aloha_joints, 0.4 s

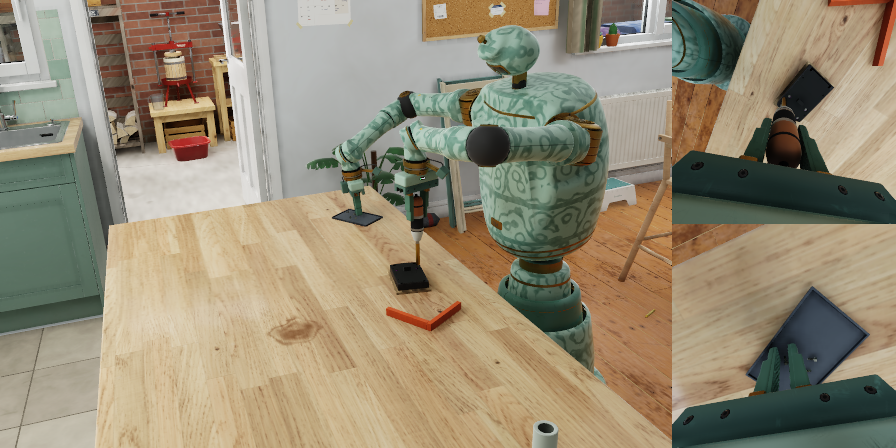R joints 88 76 -102 97 111 -84 54, 419 -460 778, -10 1 -99, 13 99 0, 13. L joints 112 22 -100 111 127 -96 41, 426 46 938, 0 -2 -100, 97 25 0, 35. Torso joints 256. Base. Camera 1096 1550 1566, -26 -89 -37, -95 31 -6
[1.960, 0.387, -1.740, 1.943, 2.210, -1.681, 0.724, 0.32, 1.543, 1.326, -1.783, 1.696, 1.941, -1.473, 0.940, 0.12, 0.256, 0.000, 0.000, 0.000]

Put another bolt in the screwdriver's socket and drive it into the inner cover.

[1.941, 0.390, -1.744, 1.946, 2.184, -1.668, 0.721, 0.00, 1.544, 1.324, -1.783, 1.694, 1.943, -1.475, 0.939, 0.12, 0.255, 0.000, 0.000, 0.000]
